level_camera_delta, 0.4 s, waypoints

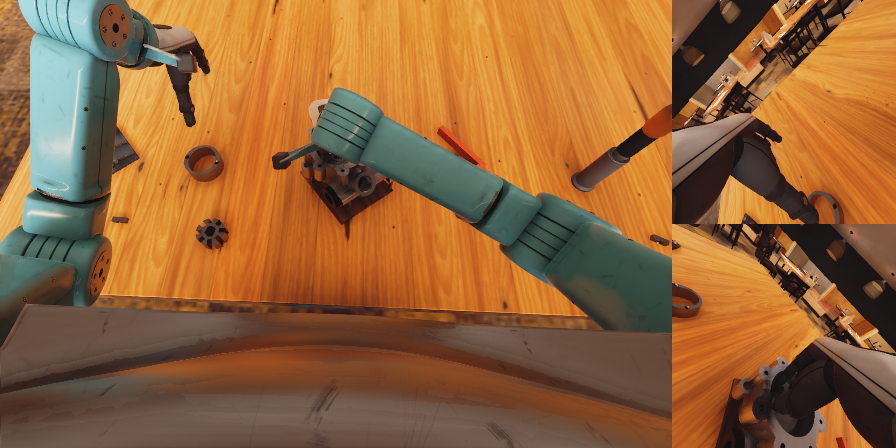R -21 483 362, -1 100 5, -16 -6 99, 8, tips 15 30 124, 15 63 125, 6 44 74. L -231 401 417, -1 100 0, -5 0 -100, 71, tips 15 12 123, 15 -104 124, 6 -44 75. Base. Head 3 66. Camera 593, 0 92 40, 100 0 0

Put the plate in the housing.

R501471499502499500504t501496501i500500500m500500499 L499507487500519500479t500485501i500515502m500500500
